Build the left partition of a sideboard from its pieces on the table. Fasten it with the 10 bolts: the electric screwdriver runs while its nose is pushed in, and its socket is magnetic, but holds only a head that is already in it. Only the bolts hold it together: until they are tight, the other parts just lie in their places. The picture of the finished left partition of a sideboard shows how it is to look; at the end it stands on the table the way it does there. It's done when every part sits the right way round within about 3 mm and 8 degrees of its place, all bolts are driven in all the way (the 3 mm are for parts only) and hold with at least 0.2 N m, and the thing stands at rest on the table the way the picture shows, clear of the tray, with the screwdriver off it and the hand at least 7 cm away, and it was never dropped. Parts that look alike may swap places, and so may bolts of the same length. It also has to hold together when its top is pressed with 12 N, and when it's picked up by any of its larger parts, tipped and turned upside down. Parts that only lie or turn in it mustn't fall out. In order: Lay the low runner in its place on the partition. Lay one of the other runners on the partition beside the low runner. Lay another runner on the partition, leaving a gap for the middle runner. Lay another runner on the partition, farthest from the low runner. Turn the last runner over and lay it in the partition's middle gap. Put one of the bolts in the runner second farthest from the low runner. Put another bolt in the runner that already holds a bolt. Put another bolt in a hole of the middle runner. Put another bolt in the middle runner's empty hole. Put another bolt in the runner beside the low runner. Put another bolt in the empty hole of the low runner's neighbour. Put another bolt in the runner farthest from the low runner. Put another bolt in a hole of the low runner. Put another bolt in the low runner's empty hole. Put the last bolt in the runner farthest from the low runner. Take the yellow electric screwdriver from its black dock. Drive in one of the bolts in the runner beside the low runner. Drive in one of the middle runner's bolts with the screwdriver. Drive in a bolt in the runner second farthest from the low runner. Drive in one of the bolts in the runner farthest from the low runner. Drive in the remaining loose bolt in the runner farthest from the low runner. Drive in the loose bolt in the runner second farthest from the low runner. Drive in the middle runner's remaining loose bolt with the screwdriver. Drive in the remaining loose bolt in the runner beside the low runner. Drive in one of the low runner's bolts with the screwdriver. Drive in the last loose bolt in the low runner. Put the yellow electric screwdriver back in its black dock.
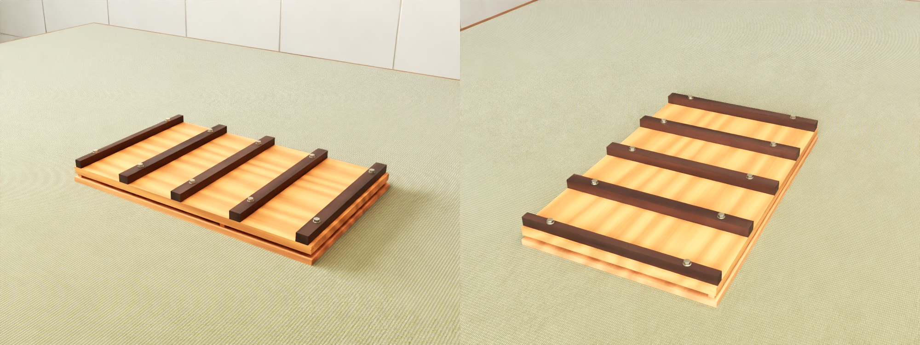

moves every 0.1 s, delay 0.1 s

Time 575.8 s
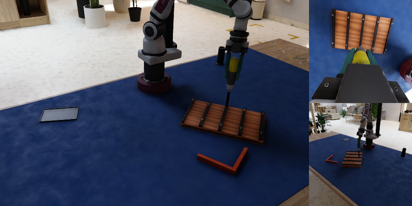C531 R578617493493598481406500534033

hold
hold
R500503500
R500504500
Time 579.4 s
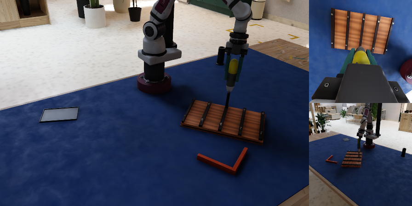C531 R578619493493598481406500534033

hold
hold
hold
hold
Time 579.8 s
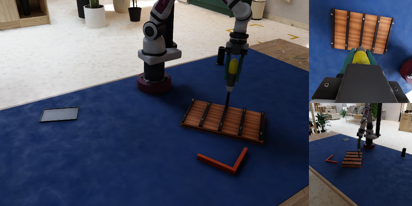C531 R578619493493598481406500534033

hold
hold
R499505500
hold
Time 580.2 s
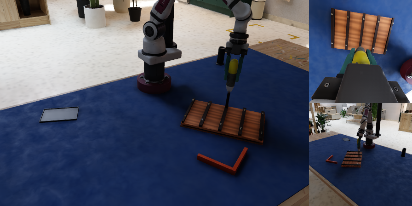C531 R578619493493598481406500534033

hold
hold
hold
hold
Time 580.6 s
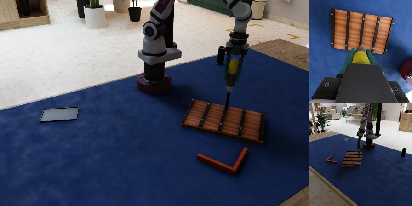C531 R578619493493598481406500534033

hold
hold
hold
R500504500500499500500
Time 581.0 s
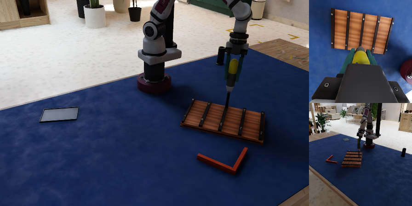C531 R578619493493598481406500534033

R500501500500496500500
R500488500
R500473501
R501476500
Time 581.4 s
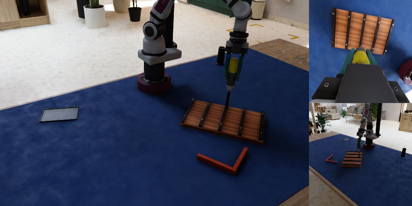C531 R578617493494598480405500530033

R501491500
hold
R500500500
hold
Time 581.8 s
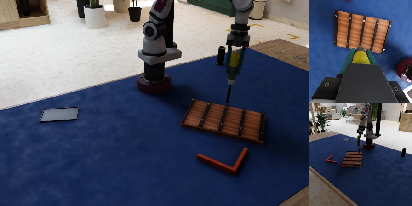C531 R578612493494598480405500530033

hold
hold
hold
hold
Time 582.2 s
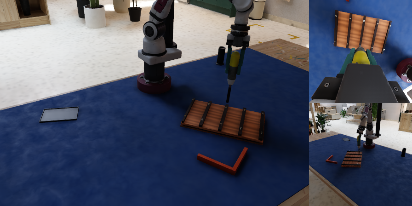C531 R578612493494598480405500530033

hold
hold
hold
hold
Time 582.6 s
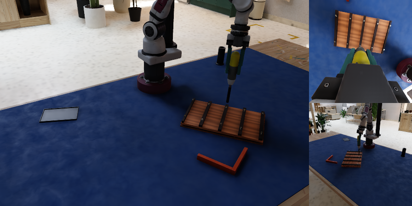C531 R578612493494598480405500530033

hold
hold
hold
hold
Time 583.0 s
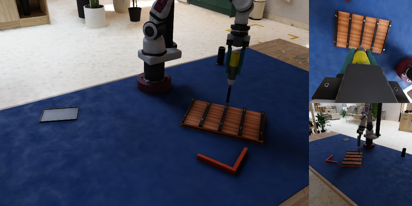C531 R578612493494598480405500530033

hold
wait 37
R503499499
R508499496
R517499493500501500500
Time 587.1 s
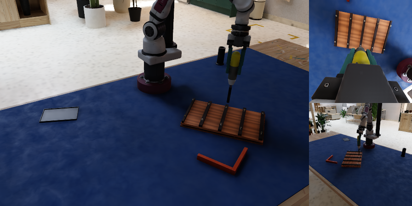C531 R579612493494598481405500530033

R527499489499502500500
R531499487499502500500
R528499488499502499500
R521500492
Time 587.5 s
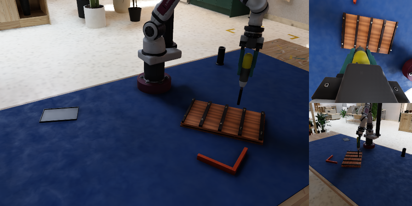C531 R590611488492598481406499533033

R513500495
R506500497
hold
hold
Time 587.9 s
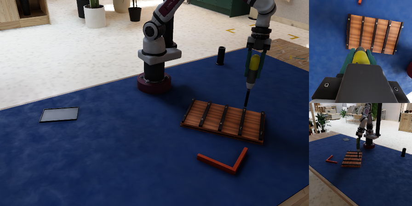C531 R595612486493598480406500534033

hold
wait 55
R501500501
R501504502
R501506502
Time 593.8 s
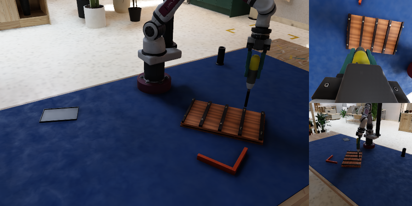C531 R595612486493598480406500534033

R500506501
R500506500
R500505500
R500503501
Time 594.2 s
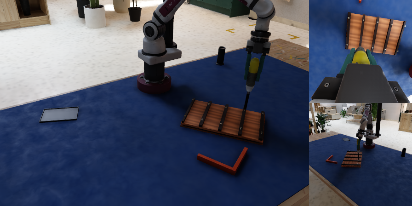C531 R595616487493598480406500534033

R500503500
R500504500
R500503500
hold
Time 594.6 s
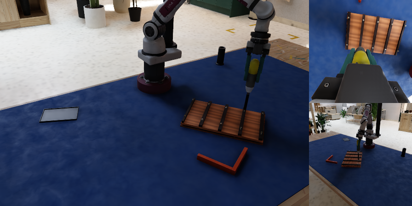C531 R595616487493598480406500534033

hold
R500503500
hold
hold
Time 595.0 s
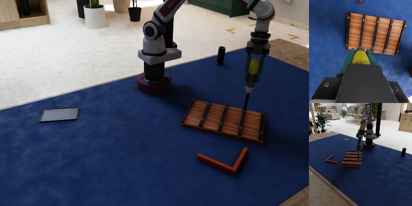C531 R595616487493598480406500534033

R500503500
hold
hold
R500502500
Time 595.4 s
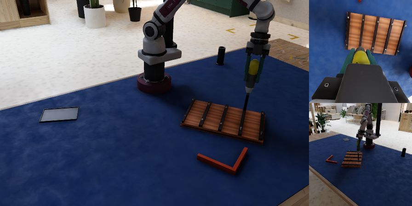C531 R595617487493598480406500534033

R500503500
hold
hold
hold
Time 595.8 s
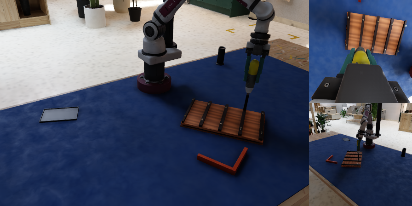C531 R595617487493598480406500534033

R500503500
hold
hold
hold
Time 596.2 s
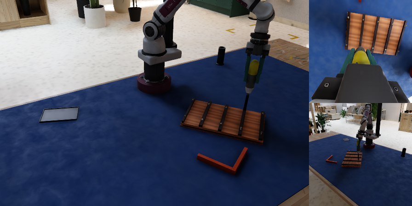C531 R595617487493598480406500534033

hold
hold
hold
hold
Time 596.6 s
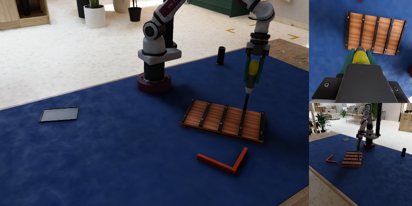C531 R595617487493598480406500534033

hold
hold
hold
hold
R500503500
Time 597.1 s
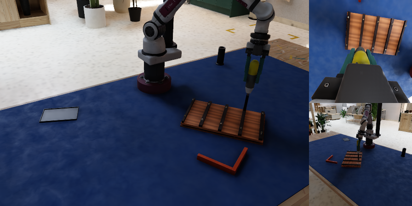C531 R595617487493598480406500534033

R500504500
hold
R500503500
R500504500
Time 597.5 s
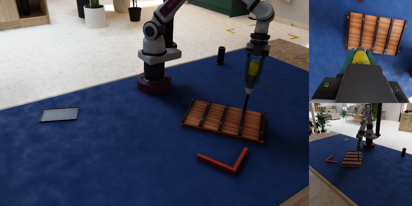C531 R595618487493598480406500534033

hold
hold
hold
R500504500
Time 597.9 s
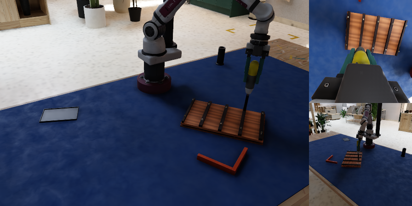C531 R595618487493598480406500534033

hold
hold
hold
R500504500
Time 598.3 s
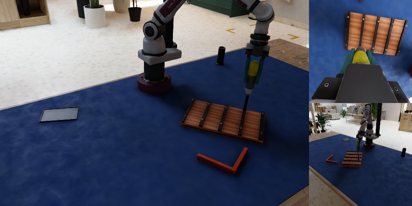C531 R595618487493598480406500534033

hold
hold
hold
R500504500
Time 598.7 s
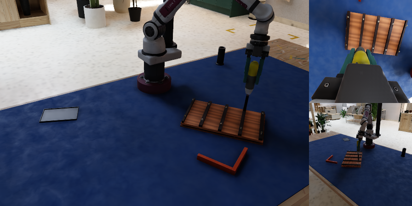C531 R595618487493598480406500534033

hold
hold
R500504500
hold
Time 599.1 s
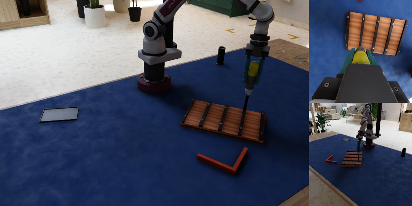C531 R595619487493598480406500534033

R500504500
hold
R500504500
hold
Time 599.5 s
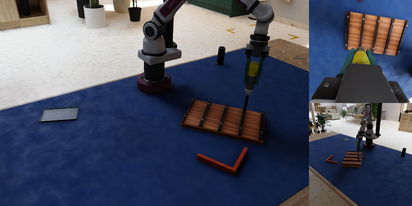C531 R595619487493598480406500534033

R500505500
hold
R500504500
hold
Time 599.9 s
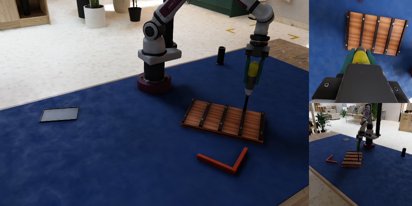C531 R595619487493598480406500534033

R500504500
hold
R499505500
hold
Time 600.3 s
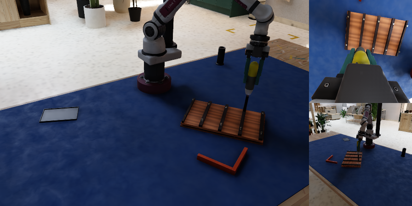C531 R595619487493598480406500533033

R500505500
hold
R500504500
hold
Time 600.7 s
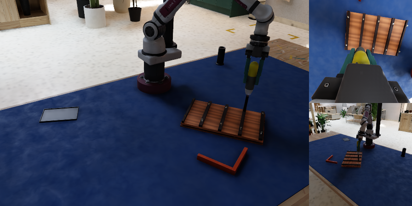C531 R595619487493598480406500534033

hold
hold
hold
hold
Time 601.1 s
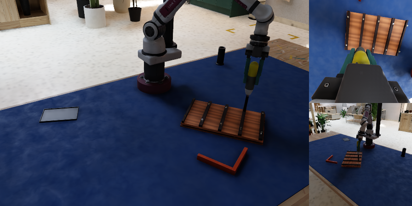C531 R595619487493598480406500534033

hold
hold
hold
hold
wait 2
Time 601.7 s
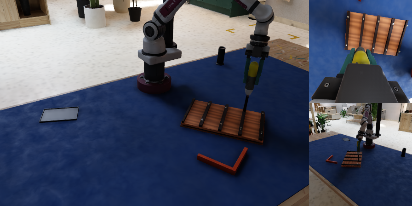C531 R595619487493598480406500534033

R500504500501499500500
R500503500501497500500
R500494500500496500500
R500477501
R500473500
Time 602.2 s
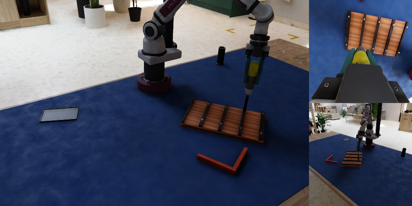C531 R595618487493598480405500530033

hold
hold
hold
hold
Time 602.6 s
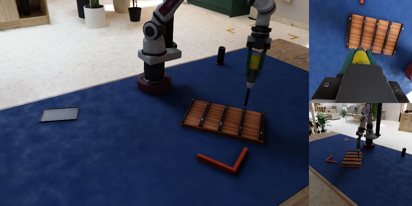C531 R595611487494598480405500530033

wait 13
R503499499
R508500497500499500500
R517500493500497499500
R528499489500493499500
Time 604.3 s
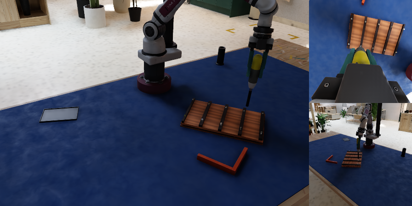C531 R598612486494598480404500529033

R532498487500491500500
R529499488500492500500
R522500491500495499500
R513500494
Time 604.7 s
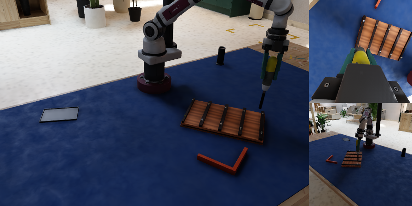C531 R610612481495598480402499518033

R506500496
hold
hold
hold
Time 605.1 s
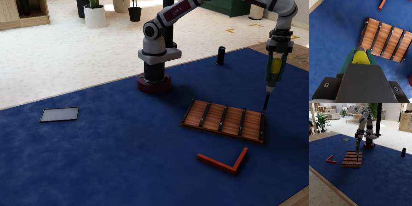C531 R613612479496598480401500517033

R500498500500499500500
hold
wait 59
R500500501
R500503501
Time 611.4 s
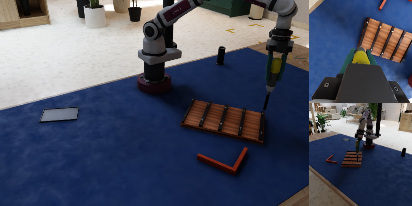C531 R613612479497598480401500516033

R499505501
R499506501
R500506501
R500505501
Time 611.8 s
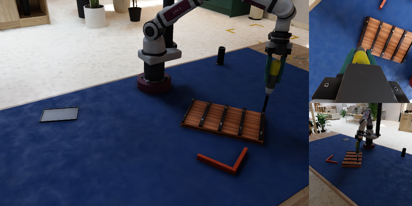C531 R613614480497598480401500516033

R500503500
R500503500
R500503500
R500503500
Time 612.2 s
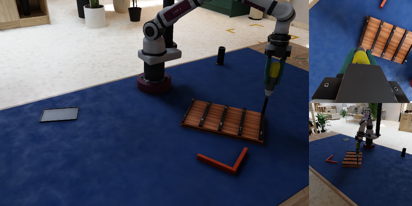C531 R612616480496598480401500516033

hold
R500503500
hold
R501503500
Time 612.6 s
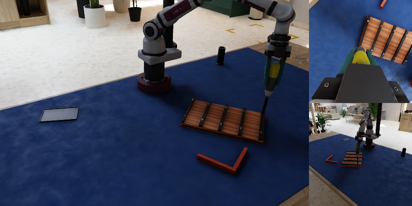C531 R612617480496598480401500516033

hold
R500502500
hold
R500502500
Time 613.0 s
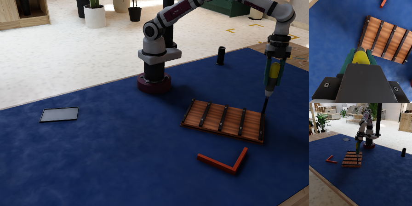C531 R613617480497598480401500516033

R500503500
hold
hold
hold
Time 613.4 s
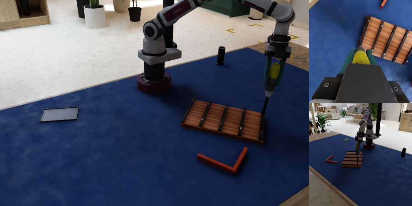C531 R613617480497598480401500516033

hold
R500503500
hold
hold
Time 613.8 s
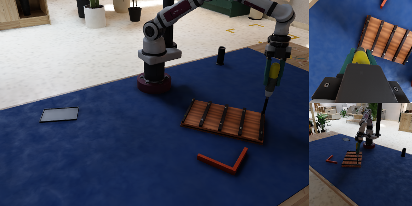C531 R613617480497598480401500516033

hold
hold
hold
hold
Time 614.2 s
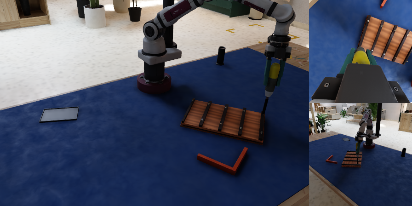C531 R613617480497598480401500516033

hold
hold
hold
hold
R500503500
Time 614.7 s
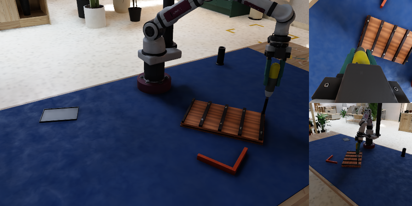C531 R613617480497598480401500516033

R500504500
hold
R500504500
hold
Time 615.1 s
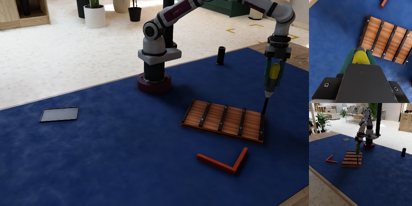C531 R613618480497598480401500516033

R499504500
R499505500
hold
hold
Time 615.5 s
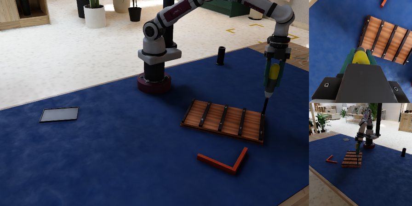C531 R613618480497598480401500516033

R500505500
hold
hold
hold
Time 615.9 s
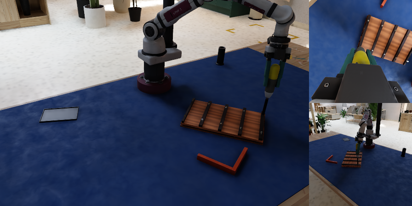C531 R613618480497598480401500516033

R500505500
hold
R499505500
hold
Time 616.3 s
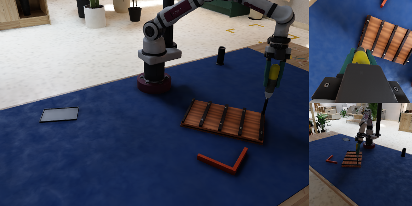C531 R613618480497598480401500516033

R500505500
R500505500
hold
hold
